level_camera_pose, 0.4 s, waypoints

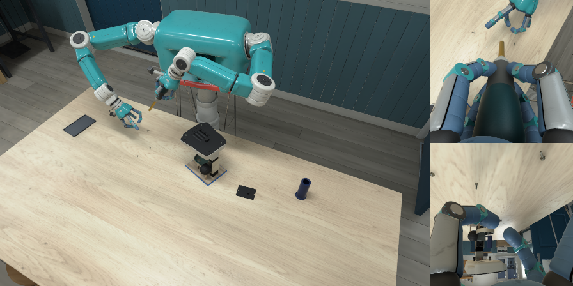R -395 976 1022, 59 79 -17, 75 -45 48, 11, tips 0 -12 111, 96 0 108, 0 13 111, -96 0 108. L -232 724 943, -55 82 16, -64 -54 55, 22, tips 0 17 123, 16 0 123, 0 -19 122, -18 0 122. Base. Camera 1079, -1 74 67, 100 1 0
R401744506559579483575455548011t500500500i500500500m500500500r500500500 L442681486445582516436446555022t500500500i500500500m500500500r500500500 B500500500

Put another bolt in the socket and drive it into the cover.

R402747508549586486531497595011t500501500r501500501 L442681486445582516436446555008t500477486i468495477m502533476r528495482 B501500500
